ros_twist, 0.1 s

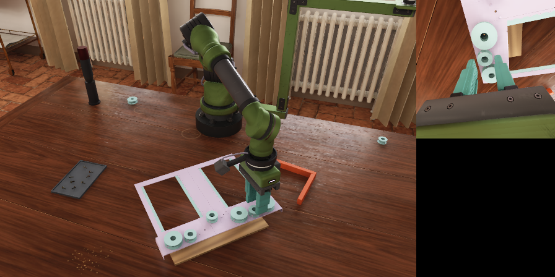R 433 247 862, 0 1 -100, -69 -72 -1, 33. Camera 1028 359 1478, -76 -30 -58, -35 93 -1

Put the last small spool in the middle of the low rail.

twist: {linear: {x: -0.113, y: 0.072, z: 0.020}, angular: {x: 0.05, y: 0.01, z: 0.03}}
gripper: {position: 0.033}
